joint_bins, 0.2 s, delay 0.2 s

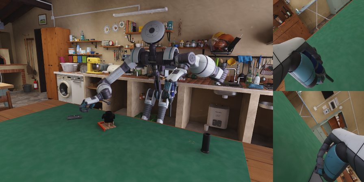R joints 53 43 -50 104 -18 -76 57, 783 -324 76, 36 -49 -79, 88 -10 46, 0, tips 25 49 132, 28 68 135, 9 56 79. L joints 75 66 -41 103 70 -70 16, 741 403 308, -1 -2 -100, -97 25 0, 27, tips 21 -33 153, 33 -80 154, 9 -81 154. Torso joints 481. Base. Camera 1669 665 531, -86 -46 -21, -48 88 2

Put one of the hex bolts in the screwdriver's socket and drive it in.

129 132 119 133 116 140 117 0 128 128 128 128 128 128 128 128 128 134 114 124 135 113 115 149 26 128 128 128 128 128 128 128 128 128 128 128 128 128
